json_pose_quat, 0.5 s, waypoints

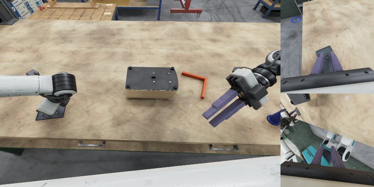R 292 -252 891, -41 76 -50, -45 -65 -62, 30. L 447 369 796, 18 67 -72, 97 -26 0, 27. Base. Head -5 55. Camera 142 -7 1275, 58 -5 -82, -9 -100 0
{"right": {"position": [0.292, -0.252, 0.891], "rotation": [0.403, -0.858, 0.122, 0.294], "gripper": 0.030}, "left": {"position": [0.447, 0.369, 0.796], "rotation": [0.226, -0.735, -0.565, -0.297], "gripper": 0.027}, "base": [0.000, 0.000, 0.000], "head": [-0.091, 0.953]}

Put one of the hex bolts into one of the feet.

{"right": {"rotation": [0.403, -0.860, 0.119, 0.289]}, "left": {"position": [0.446, 0.372, 0.788], "rotation": [0.229, -0.730, -0.572, -0.296], "gripper": 0.017}}
